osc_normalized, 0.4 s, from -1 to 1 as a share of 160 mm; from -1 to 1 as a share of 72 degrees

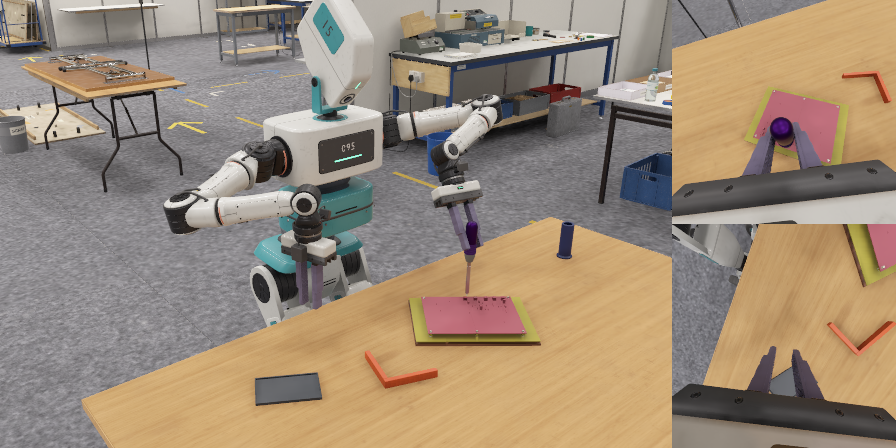R 400 -331 148, 0 0 -100, 97 26 0, 29. L 500 134 193, 56 -15 -81, -26 -97 0, 32. Base. Camera 1537 -1152 925, -72 57 -38, 63 78 -2

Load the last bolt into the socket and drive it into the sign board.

[0.000, 0.000, 0.000, 0.000, 0.000, 0.000, 0.54, 0.001, -0.002, -0.030, 0.000, 0.000, 0.000, 1.00, 0.000, 0.000, 0.000]
